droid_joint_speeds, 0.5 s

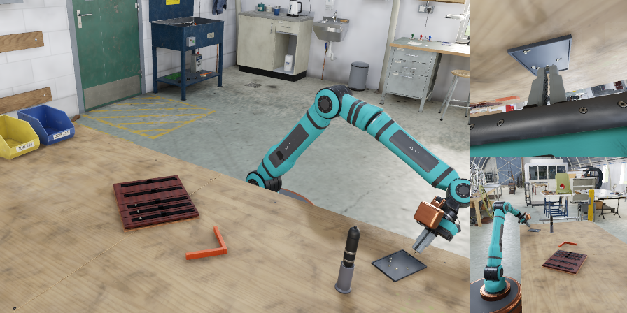R joints -75 28 84 -44 81 114, 425 750 52, 62 -32 -72, 45 89 0, 6. Base. Camera 1670 808 858, -77 -47 -43, -54 84 5

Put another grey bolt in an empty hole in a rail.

[0.19, -0.38, 0.47, 0.04, -0.40, -0.31, 0.94, 0.000, 0.000, 0.000]
